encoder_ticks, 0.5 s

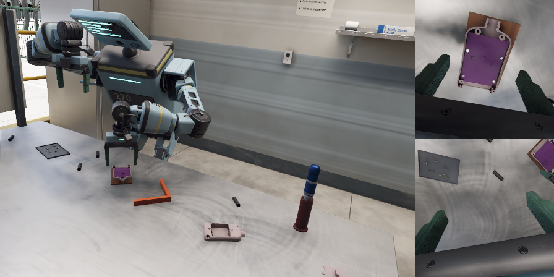R joints 135 11 -73 81 -78 111 -106, 498 -22 327, 0 0 -100, 0 100 0, 110. L joints 95 39 -64 101 72 -102 -89, 520 210 66, 0 0 -100, 58 -81 0, 93. Torso joints 356. Base. Camera 1460 835 603, -90 -27 -35, -32 94 10
3588,2175,1213,2970,1161,3311,844,110,3124,2496,1323,3200,2867,883,1034,93,356,0,0,2048

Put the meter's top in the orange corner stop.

3588,2175,1213,2970,1161,3310,844,110,3118,2496,1322,3201,2863,889,1035,90,356,0,0,2048
